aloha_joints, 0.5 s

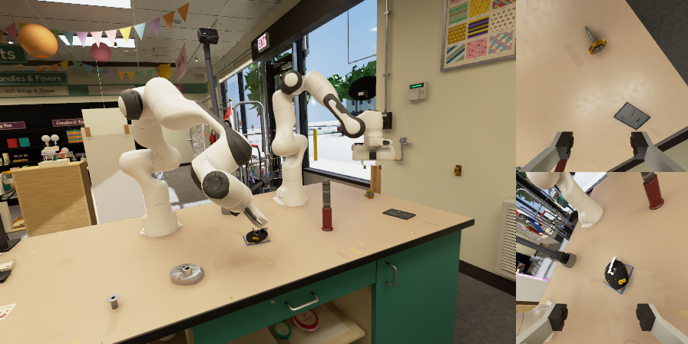R joints 2 30 16 107 40 87 -95, 511 -78 954, -69 55 -47, 70 33 -64, 75. L joints -24 -10 -27 151 -7 39 89, 329 683 962, 0 -1 -100, 72 69 0, 62. Camera 1318 -375 1227, -91 38 -18, 40 91 -7
[-0.414, -0.179, -0.477, 2.632, -0.125, 0.675, 1.546, 0.78, 0.033, 0.524, 0.275, 1.861, 0.690, 1.522, -1.658, 0.94]

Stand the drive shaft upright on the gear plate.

[-0.508, 0.037, -0.566, 2.667, 0.056, 0.442, 1.674, 0.78, 0.033, 0.525, 0.274, 1.861, 0.690, 1.523, -1.657, 0.94]
